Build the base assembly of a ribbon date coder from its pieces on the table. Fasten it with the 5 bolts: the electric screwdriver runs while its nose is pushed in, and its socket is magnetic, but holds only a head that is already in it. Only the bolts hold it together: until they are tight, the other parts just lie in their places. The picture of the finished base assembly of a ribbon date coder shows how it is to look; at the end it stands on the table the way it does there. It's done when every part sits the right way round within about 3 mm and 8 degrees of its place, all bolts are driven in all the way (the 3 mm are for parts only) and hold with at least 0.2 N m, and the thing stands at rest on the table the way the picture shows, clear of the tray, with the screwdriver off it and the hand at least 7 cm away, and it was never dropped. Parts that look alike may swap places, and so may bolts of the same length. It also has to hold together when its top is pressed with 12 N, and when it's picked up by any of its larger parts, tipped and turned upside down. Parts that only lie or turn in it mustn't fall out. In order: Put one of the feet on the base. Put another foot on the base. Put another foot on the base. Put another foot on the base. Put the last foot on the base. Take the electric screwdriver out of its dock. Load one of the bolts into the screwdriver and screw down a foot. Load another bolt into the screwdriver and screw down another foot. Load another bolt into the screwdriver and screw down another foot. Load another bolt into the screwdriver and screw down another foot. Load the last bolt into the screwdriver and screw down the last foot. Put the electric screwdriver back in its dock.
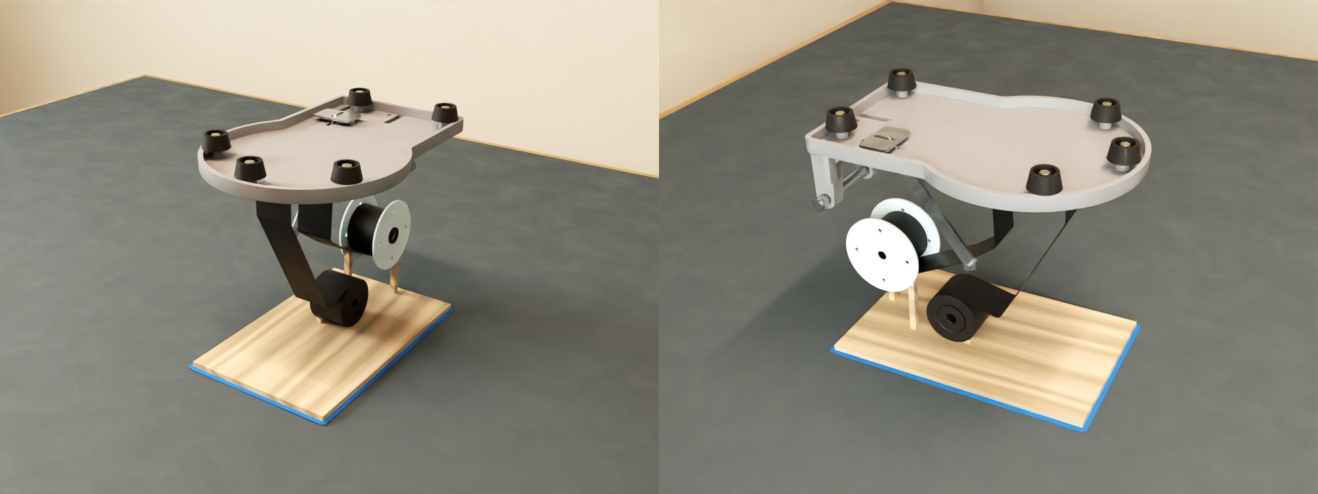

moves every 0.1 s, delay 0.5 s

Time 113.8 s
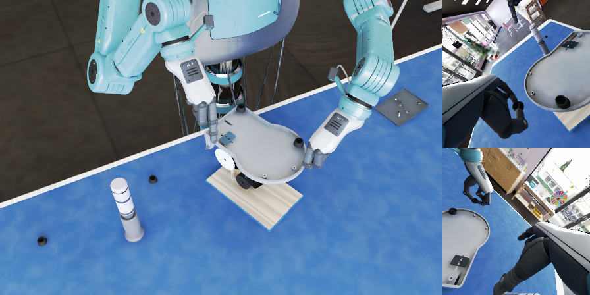C551 R488665400500600500543500410072t515488623i515605624m506544574e434672442 L550691391500600501570499571009t518470607i518438608m506455562e585649475

hold
hold
hold
hold
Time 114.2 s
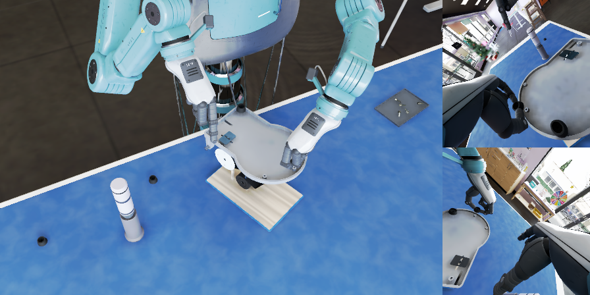C551 R488665400500600500543500410072t515488623i515605624m506544574e434672442 L539693392500600500570500571009t518470607i518438608m506455562e581651475

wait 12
L500501500
L500503500
L500505500
L500506500
L500506500
L500506500
L500506500
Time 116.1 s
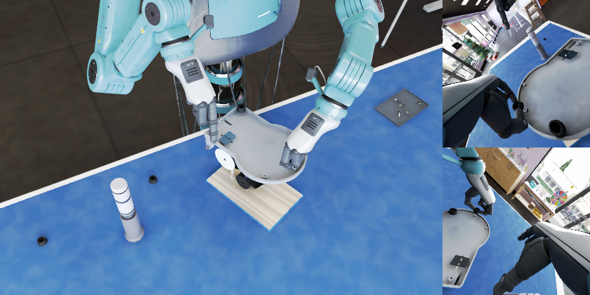C551 R488665400500600500543500410072t515488623i515605624m506544574e434672442 L539693392500600500570500571009t518470607i518438608m506455562e581652475

L500505500
L500504499
L500504499
L500503500
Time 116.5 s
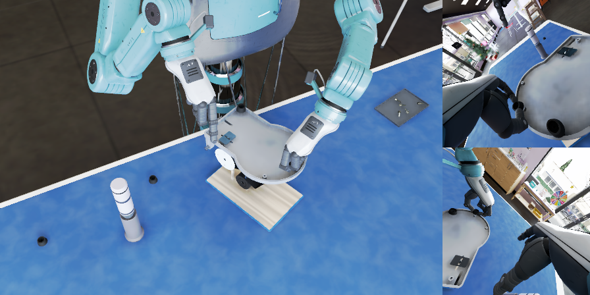C551 R488665400500600500543500410072t515488623i515605624m506544574e434672442 L539695392500600500570500571009t518470607i518438608m506455562e580652476

L499502500
L500502500
L500502500
L500502500
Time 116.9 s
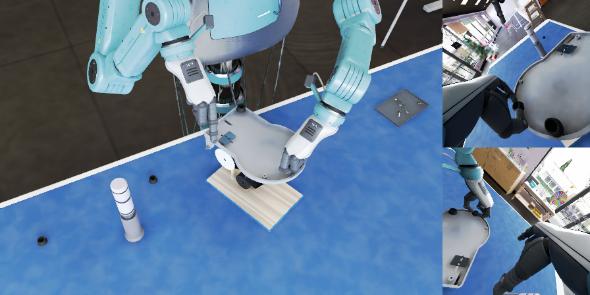C551 R488665400500600500543500410072t515488623i515605624m506544574e434672442 L539697392500600500570500571009t518470607i518438608m506455562e580653476

hold
hold
hold
hold
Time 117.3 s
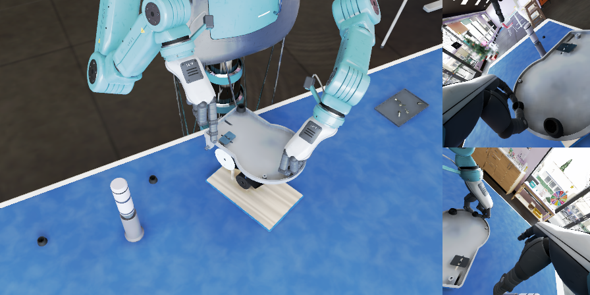C551 R488665400500600500543500410072t515488623i515605624m506544574e434672442 L539698392500600500570500571009t518470607i518438608m506455562e579653476

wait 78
Lt499496497
hold
hold
hold
hold
hold
hold
